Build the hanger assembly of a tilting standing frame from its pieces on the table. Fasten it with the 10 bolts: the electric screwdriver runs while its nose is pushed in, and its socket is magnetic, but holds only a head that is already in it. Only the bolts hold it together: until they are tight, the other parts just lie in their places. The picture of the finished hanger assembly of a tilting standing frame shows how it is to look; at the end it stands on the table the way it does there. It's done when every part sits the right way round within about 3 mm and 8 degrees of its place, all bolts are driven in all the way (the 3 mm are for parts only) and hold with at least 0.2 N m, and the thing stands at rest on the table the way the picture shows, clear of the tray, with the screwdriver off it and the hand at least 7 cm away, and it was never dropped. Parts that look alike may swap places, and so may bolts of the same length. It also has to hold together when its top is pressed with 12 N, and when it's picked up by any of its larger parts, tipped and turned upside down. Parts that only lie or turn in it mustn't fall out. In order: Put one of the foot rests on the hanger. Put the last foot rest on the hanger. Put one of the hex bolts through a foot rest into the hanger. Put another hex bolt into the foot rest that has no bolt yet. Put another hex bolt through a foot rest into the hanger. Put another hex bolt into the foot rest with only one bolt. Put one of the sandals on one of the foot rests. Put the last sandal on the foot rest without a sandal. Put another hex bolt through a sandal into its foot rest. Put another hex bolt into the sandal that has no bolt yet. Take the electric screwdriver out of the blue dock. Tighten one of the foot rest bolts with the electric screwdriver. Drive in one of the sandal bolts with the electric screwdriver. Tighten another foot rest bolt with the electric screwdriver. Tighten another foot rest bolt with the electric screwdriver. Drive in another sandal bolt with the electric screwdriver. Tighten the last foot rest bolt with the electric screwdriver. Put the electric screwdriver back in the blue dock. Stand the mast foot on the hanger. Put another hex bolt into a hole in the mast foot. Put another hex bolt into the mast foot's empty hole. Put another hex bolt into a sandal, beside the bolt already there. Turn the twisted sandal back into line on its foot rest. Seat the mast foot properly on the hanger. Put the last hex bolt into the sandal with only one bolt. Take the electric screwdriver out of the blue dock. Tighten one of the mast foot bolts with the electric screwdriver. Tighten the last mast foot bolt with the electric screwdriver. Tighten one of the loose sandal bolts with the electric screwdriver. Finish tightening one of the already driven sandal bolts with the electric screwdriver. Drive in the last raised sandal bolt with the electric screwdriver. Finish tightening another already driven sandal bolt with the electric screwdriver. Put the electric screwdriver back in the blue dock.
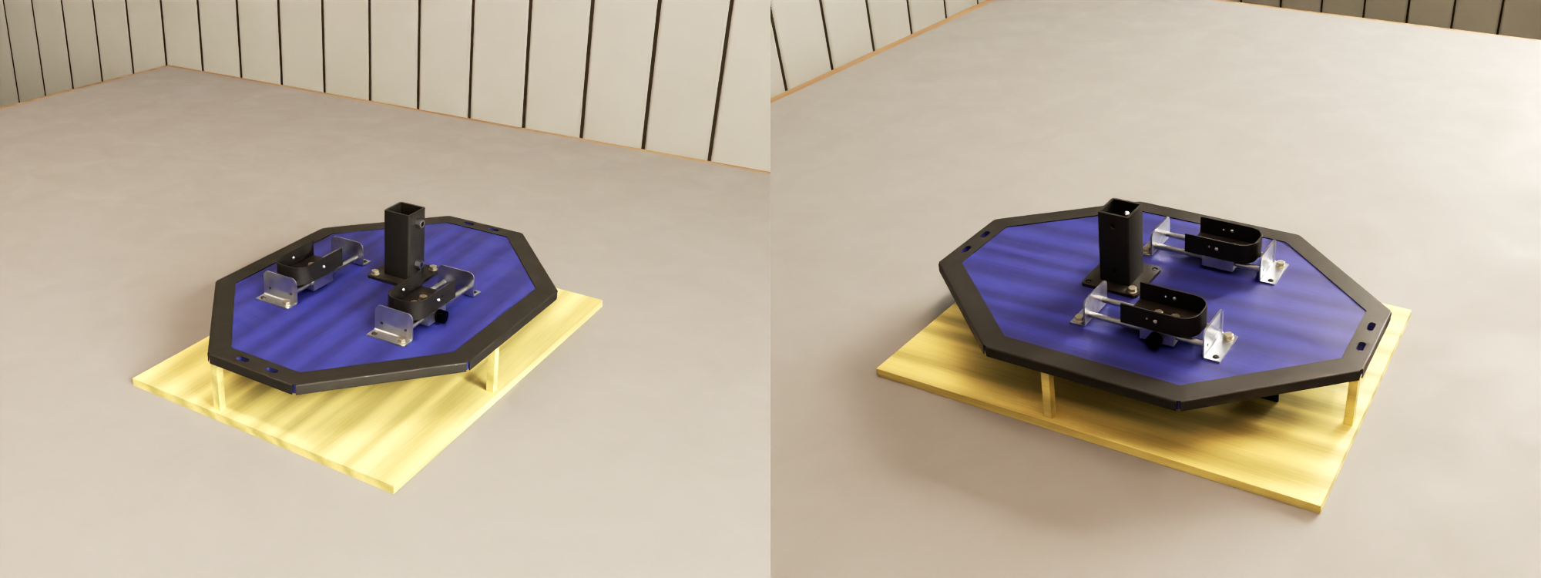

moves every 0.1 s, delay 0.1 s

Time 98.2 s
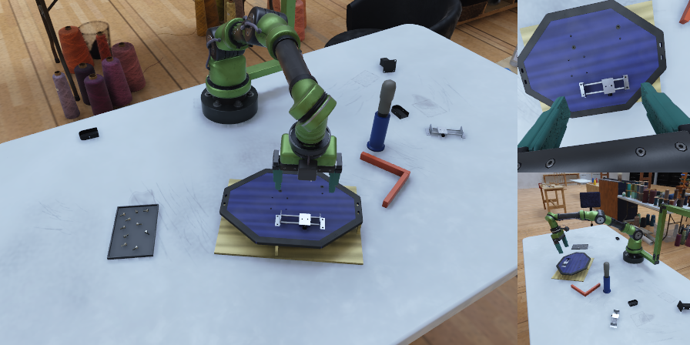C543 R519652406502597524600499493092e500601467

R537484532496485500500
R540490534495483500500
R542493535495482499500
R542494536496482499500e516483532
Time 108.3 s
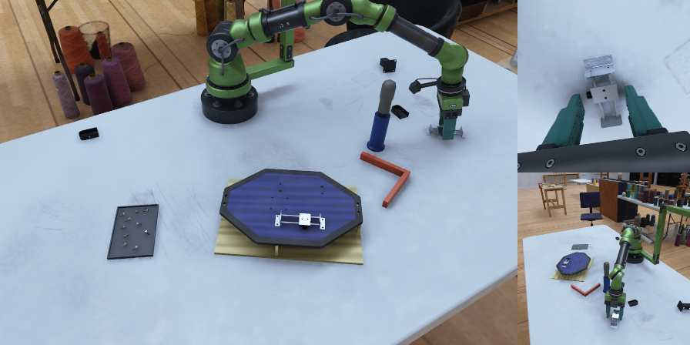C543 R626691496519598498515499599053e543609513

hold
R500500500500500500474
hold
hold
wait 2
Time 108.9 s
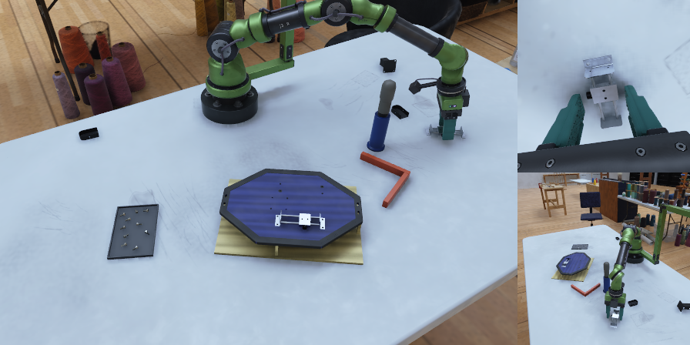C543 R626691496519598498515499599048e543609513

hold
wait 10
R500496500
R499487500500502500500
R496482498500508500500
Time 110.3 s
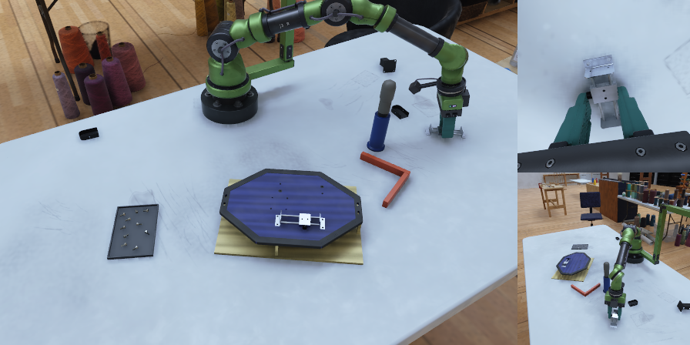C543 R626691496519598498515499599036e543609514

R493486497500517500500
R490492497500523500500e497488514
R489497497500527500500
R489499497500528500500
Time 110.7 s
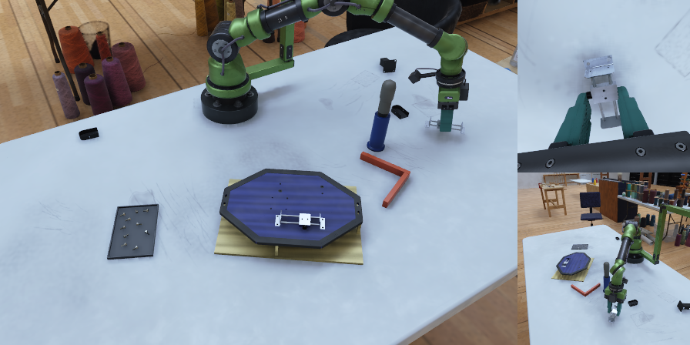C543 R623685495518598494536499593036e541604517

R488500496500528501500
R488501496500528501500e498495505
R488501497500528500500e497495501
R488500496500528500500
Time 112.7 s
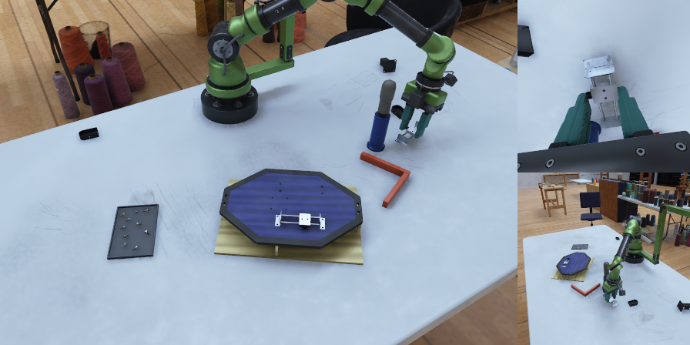C543 R598687489487599489565500424036e539598520

R500508500
hold
hold
hold
hold
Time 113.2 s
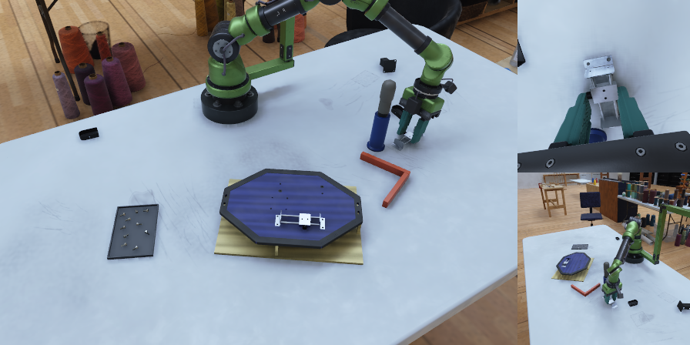C543 R597691489486599490561500421036e540600520

R500500500
R500501500
hold
R499501500
R499501500
R500502501
hold
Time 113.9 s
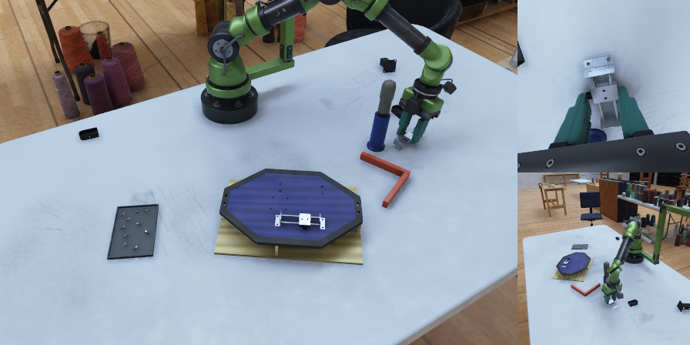C543 R597691489486599490561500421036e540600520

R500502501500500500500
R500502500
R500500500
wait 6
R500500500500500500518
hold
hold
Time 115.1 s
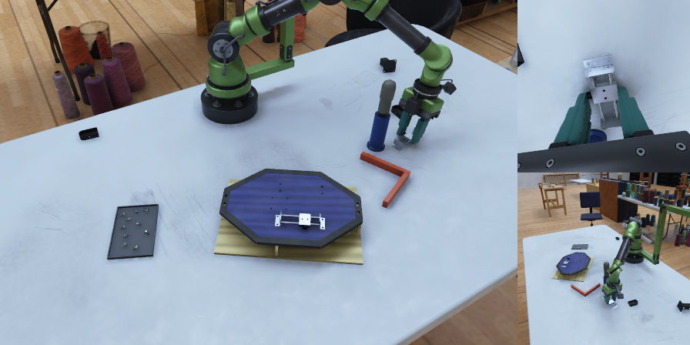C543 R597691489486598490561500421036e540600520

hold
hold
hold
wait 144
R501496501
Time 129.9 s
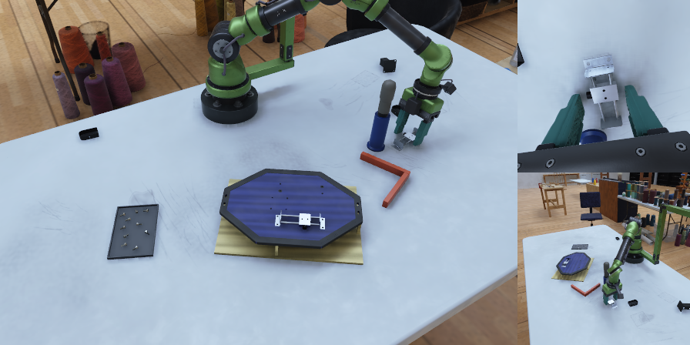C543 R597691489486598490561500421054e540600520

R502488502
R506480503501497499500
R512477502503490496500
R514481501505483494537
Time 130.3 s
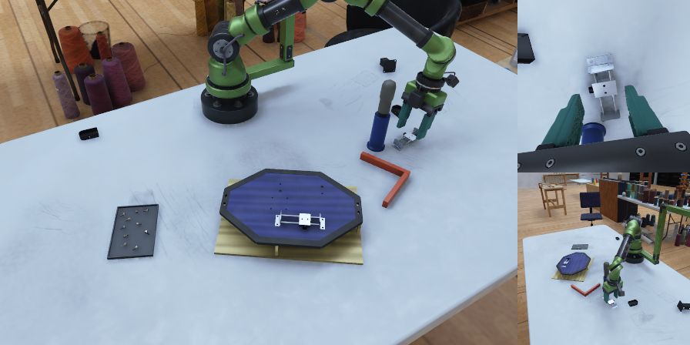C543 R599685490488599490564500423054e539599520

R510488499507478494500
R505493497507475495500
R502497497508474495500
R501498497508474496500
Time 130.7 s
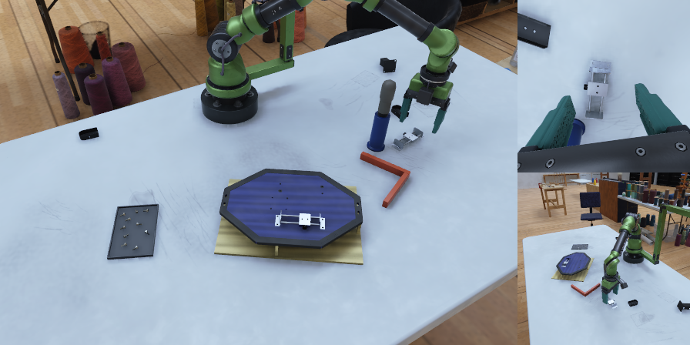C543 R603681489498600498586500448085e536595515

R500498497508474497500
R500497497509474497500
R499498497509474498500
R498498497509474499500
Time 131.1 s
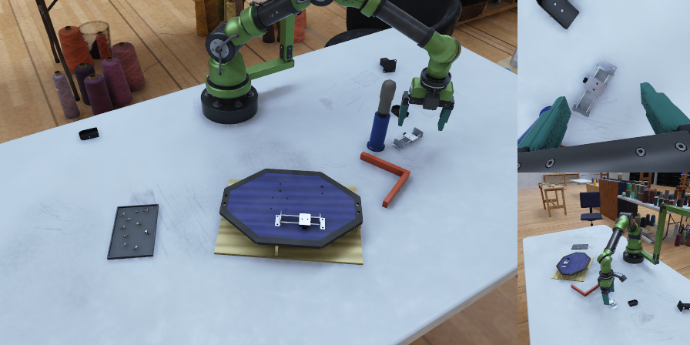C543 R603680488502599511599500485091e533595507

R498498498509474500500
R497498498508473501500
R496499500507473502500
R495499501507474502500
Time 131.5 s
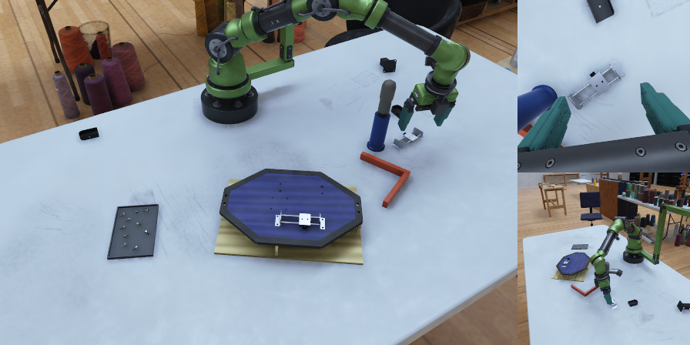C543 R601679487495597522597500524091e534600501

R495499502507475503500
R496499501506477503500
R498500501504482503500
R499500501502489502500
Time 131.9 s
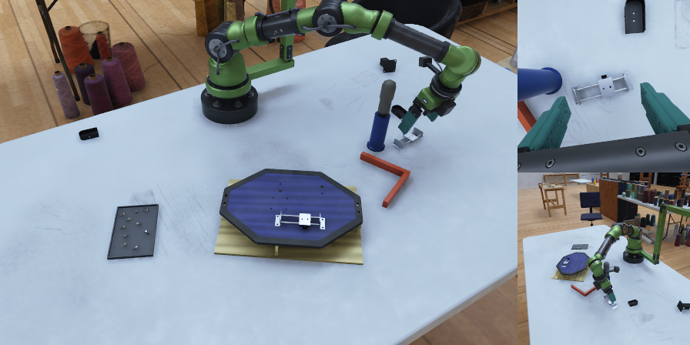C543 R600678488482595527583499556091e538608498

hold
R499500500501499500500
hold
hold
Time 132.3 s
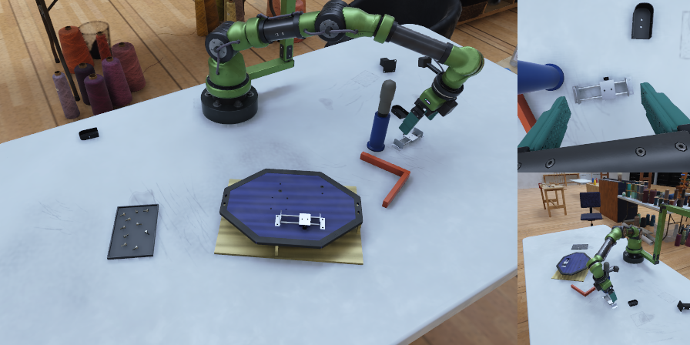C543 R599678488479594528579499562091e539612499

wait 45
R499505499
R498512499499500500500
R497517499
R497517500
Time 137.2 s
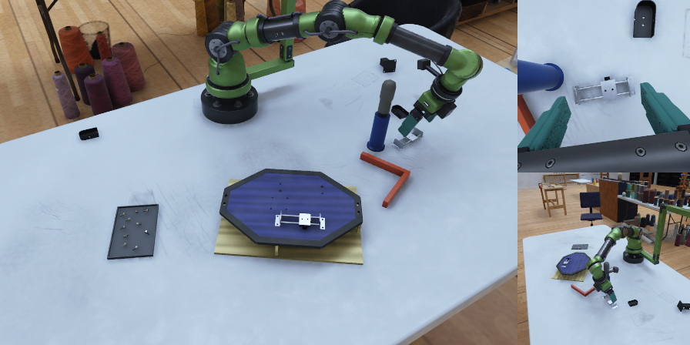C543 R599681488479594527579500561091e539612498

R497516501
R497514502
R497513503500500501500
R498512503
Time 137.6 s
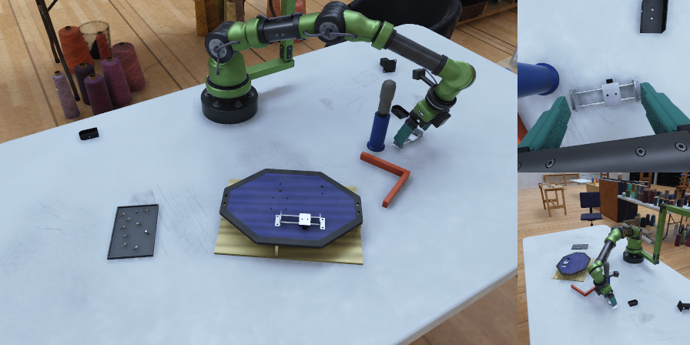C543 R597688488479594527579500561091e539612498

R499508503
hold
hold
R500500500500500500482
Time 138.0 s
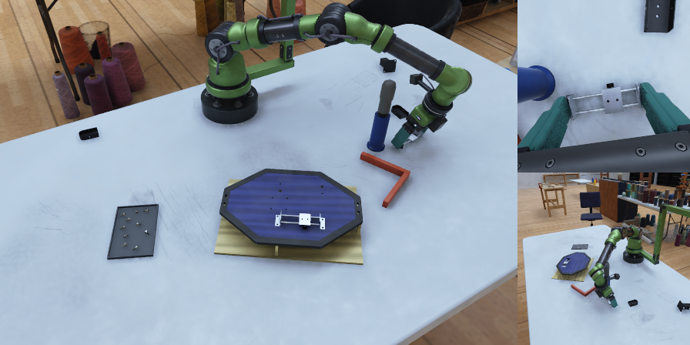C543 R597691489478594527579501561091e540613498

hold
hold
hold
hold
hold
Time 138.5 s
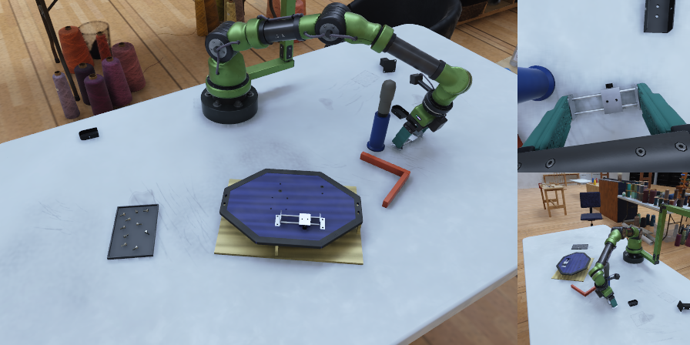C543 R597691489478594527579501561083e540613498

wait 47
R500499500
R501490498499500499500
R504478495498500498500
R508468485493501494500
R509463475488503491500
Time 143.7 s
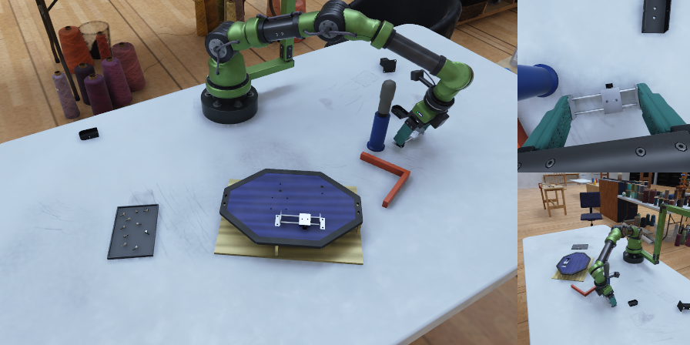C543 R598686488480595526579500561083e539611498

R500463465489506492500
R489467459493509495500
R480471457497511497500
R476474458499512499500
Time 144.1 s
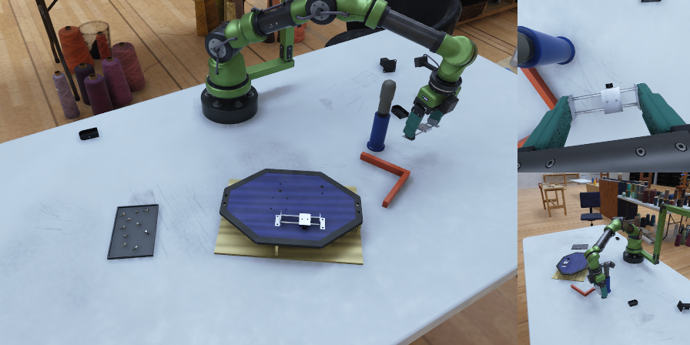C543 R598671474492599513584500554083e532600497

R470480460500513501500
R464485463501513501500
R457491466502512501500
R454496470503512501500
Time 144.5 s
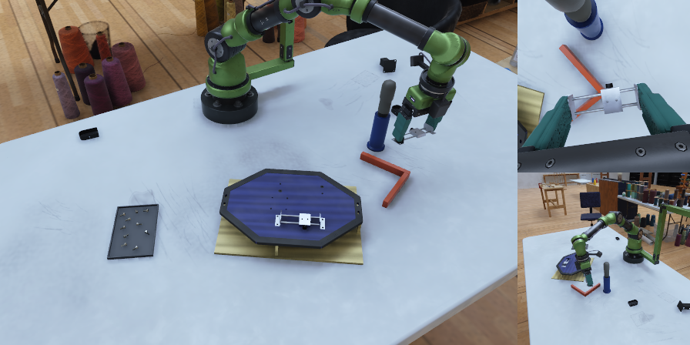C543 R585662457495599514593500538083e524594491

R453500475504512502500
R452502478504511502500
R451505480504510501500
R450507482505510501500
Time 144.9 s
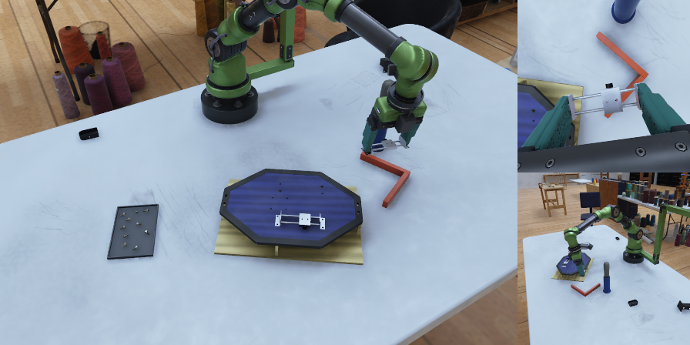C543 R565662445496598520598500521083e513587487

R449508484505510501500
R449508485505510501500
R449509486505510501500
R449509485505510501500
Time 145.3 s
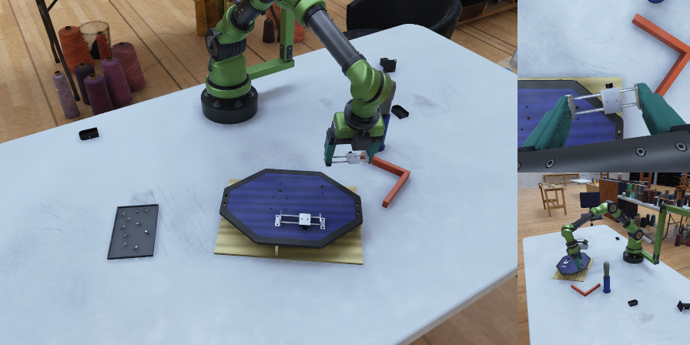C543 R543665438499596527600500506083e503584483

R453511486504509500500
R460514489504507500500
R475518493502505500500
R489519497
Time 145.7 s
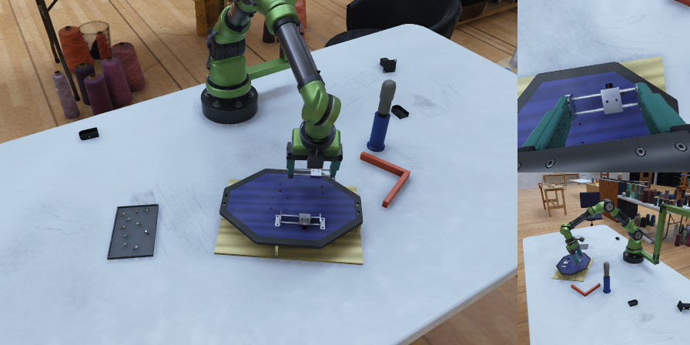C543 R523670432503594533600500493083e496584479

R497513499
hold
R500500500500500500500
hold
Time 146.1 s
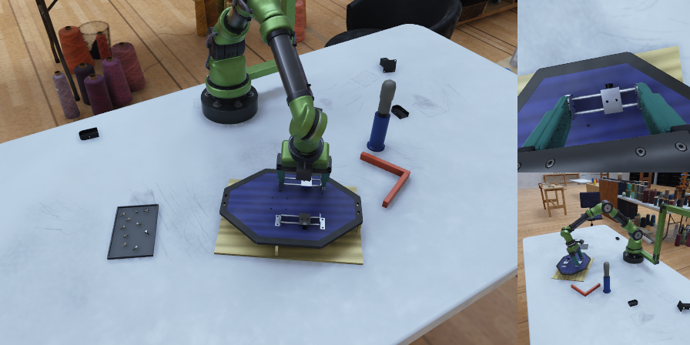C543 R520676431503594534600500491083e495586477

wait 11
R500503499
R500507499501500500500
R500507499
hold
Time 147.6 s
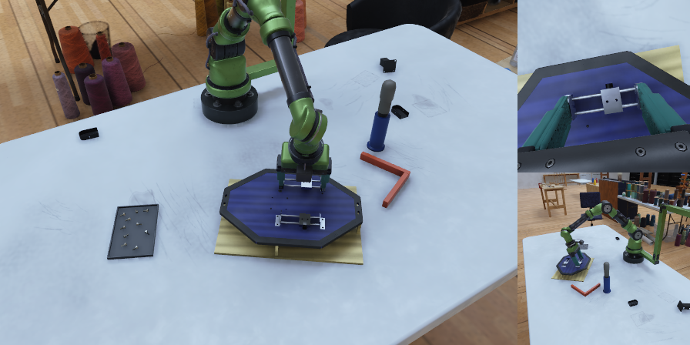C543 R520677431503594534600500491083e495587476

hold
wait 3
R499499500
R498499500
hold
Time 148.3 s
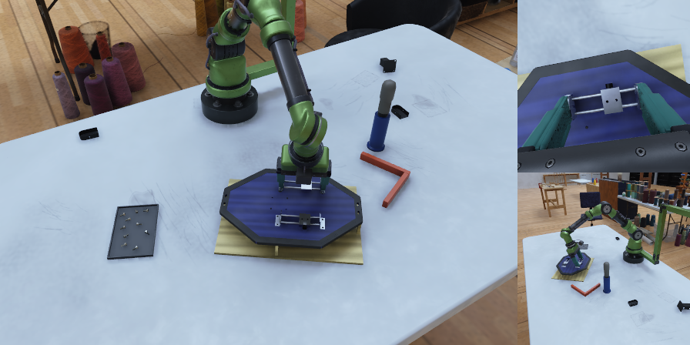C543 R520678431503594535600500491083e495587476

hold
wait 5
R500501500500499500500
hold
R500500500
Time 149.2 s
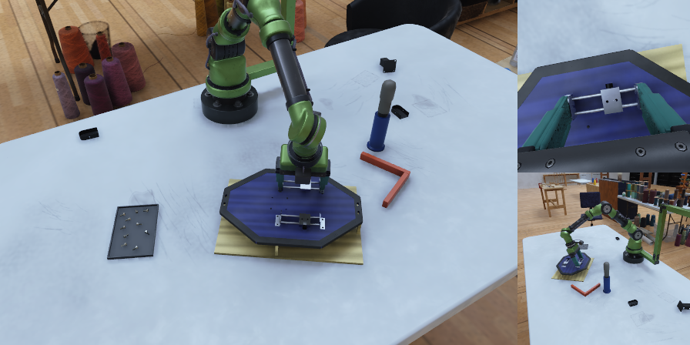C543 R520678431503594535600500491083e495587476

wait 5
R500501499
hold
R499501500
hold
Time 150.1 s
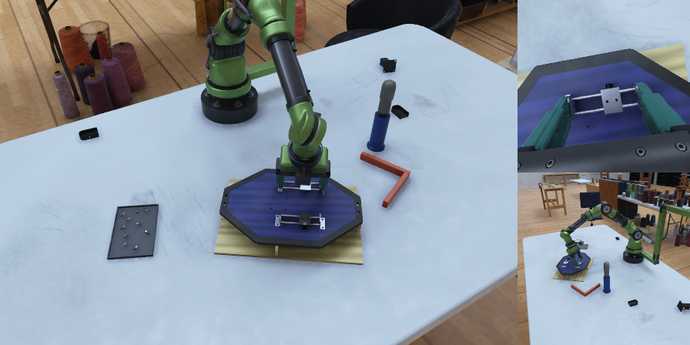C543 R520678431503594535600500492083e495587475

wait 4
R501500500
hold
R502501501
hold
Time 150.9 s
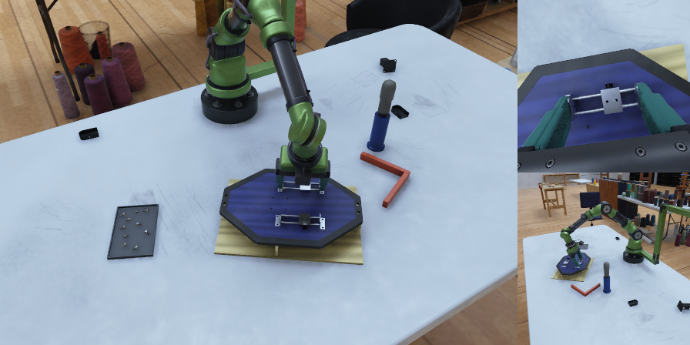C543 R520678431503594535600500492083e495587475

R500500500
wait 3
R500500500500500500514
R500500500500500500509
hold
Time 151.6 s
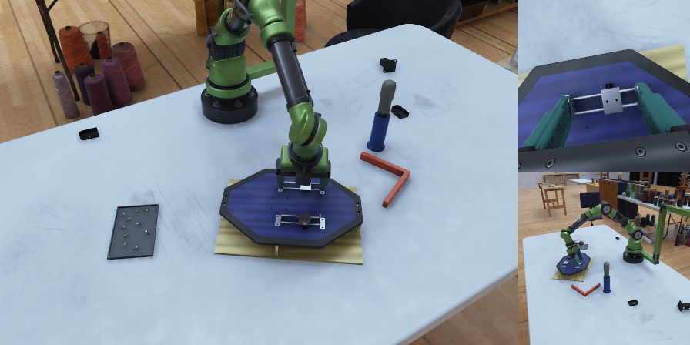C543 R520678431503594535600500492083e495587475

hold
R500495499
R500487497
R500480495
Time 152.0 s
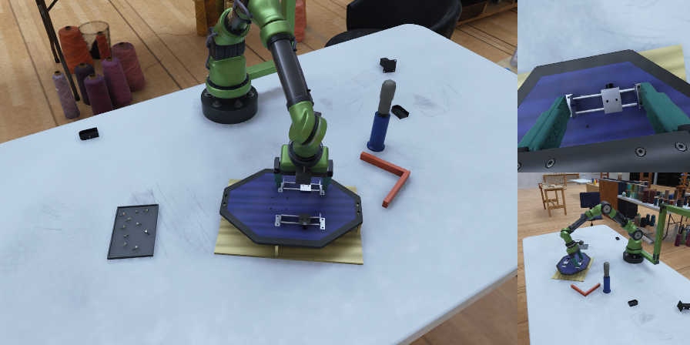C543 R520677431503594535600500492092e495587475

R499479494
R499484495
hold
hold
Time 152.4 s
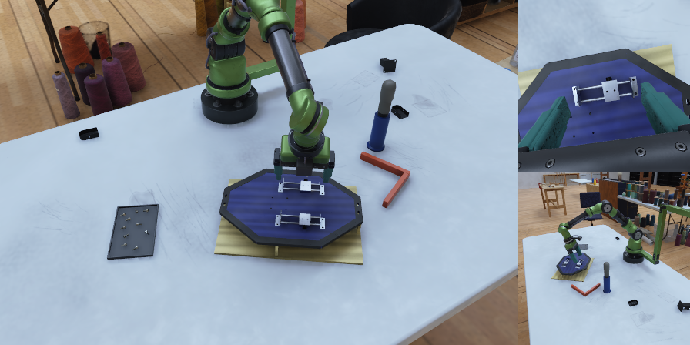C543 R520669428503594534600500492092e494586476

hold
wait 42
R499499500
R494494498500503500500
R486490496499506500500
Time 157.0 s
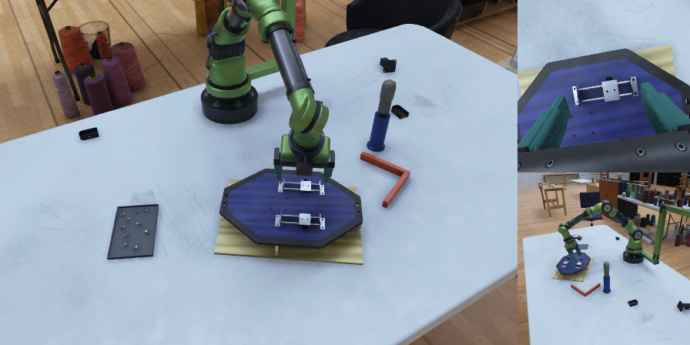C543 R520669429503594535600500492092e494586477

R473491493497512500500
R460495492496517501500
R452498491495521502500
R449500490495522502500
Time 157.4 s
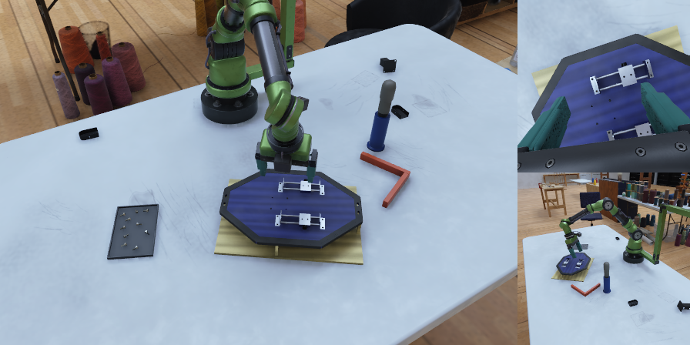C543 R506666425509595529596500472092e487581480

R449500489495522502500
R449500489495522503500
R449502489495522504500
R448504489495522504500
